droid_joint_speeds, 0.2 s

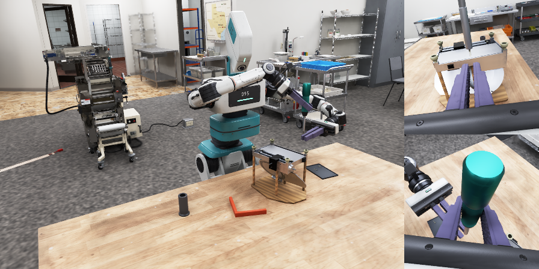R joints 108 17 -79 104 -105 67 50, 492 120 369, 54 54 -65, 71 -71 1, 31. L joints 48 60 -54 94 -31 57 -84, 481 121 214, 9 -98 -17, -100 -9 0, 8. Torso joints 310. Base. Camera 1533 -942 768, -85 41 -34, 45 89 -5

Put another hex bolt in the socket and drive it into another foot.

[0.00, 0.00, 0.00, 0.00, 0.00, 0.00, 0.00, 1.00, 0.00, 0.00, 0.00, 0.00, 0.00, 0.00, 0.00, 0.93, 0.000, 0.000, 0.000, 0.00]
